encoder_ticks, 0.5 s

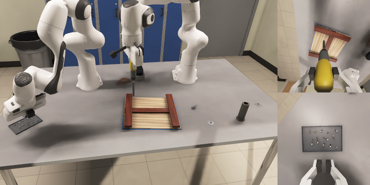R joints 5 26 -36 131 -13 37 -58, 462 -662 850, -31 -25 -92, -63 78 0, 8. L joints 75 15 -29 97 6 71 -35, 474 -108 1114, 0 4 -100, -98 -18 -1, 34. Camera 1417 -241 1576, -82 14 -55, 16 99 2
2101,2339,1643,3538,1900,2473,1388,8,2900,2219,1717,3157,2119,2852,1645,34

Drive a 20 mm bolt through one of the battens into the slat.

2067,2320,1663,3568,1917,2432,1332,9,2900,2218,1717,3156,2119,2854,1645,0
